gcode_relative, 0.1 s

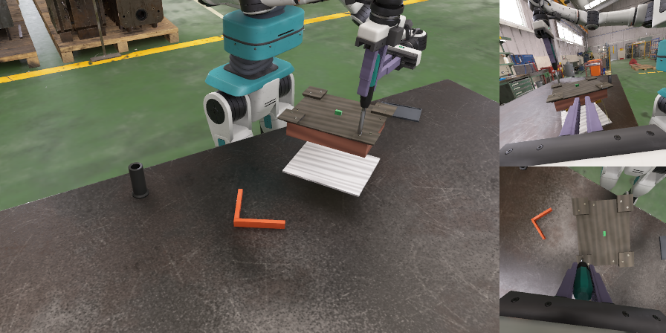R 584 -233 328, -7 0 -100, -3 100 0, 27. L 449 70 222, -1 -99 -14, -100 1 0, 13. Base. Camera 1045 -1125 802, -56 58 -59, 72 69 0

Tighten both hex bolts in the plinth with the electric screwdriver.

T1 G91 G1 X0.0 Y0.0 Z0.0 A0.0 B0.0 C0.0 S0.0
